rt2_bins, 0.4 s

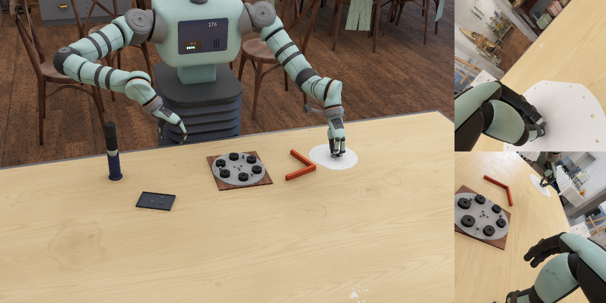R 475 -198 193, 1 0 -100, 50 87 0, 46, tips 13 10 105, 20 69 105, 6 69 105. L 628 302 151, 2 0 -100, -100 -3 -2, 3, tips 12 -31 104, 18 -47 106, 3 -47 105. Base. Camera 1901 -444 1050, -81 24 -53, 28 96 2

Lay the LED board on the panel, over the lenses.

0 128 128 128 128 128 128 108 128 128 128 128 128 128 128 128 128 112 78 127 128 128 69 255 128 128 128 128 128 128 128 128 128 128 128 128
